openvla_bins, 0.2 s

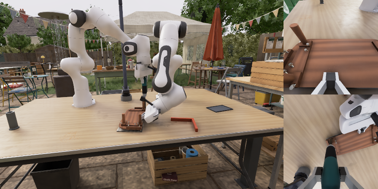R 16 -90 980, 3 97 25, -43 24 -87, 31. L 0 133 872, -83 51 21, 9 -25 96, 0. Camera 380, -3 -97 -25

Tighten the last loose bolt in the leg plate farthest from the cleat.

129 129 128 128 128 128 69 128 128 128 128 128 128 0
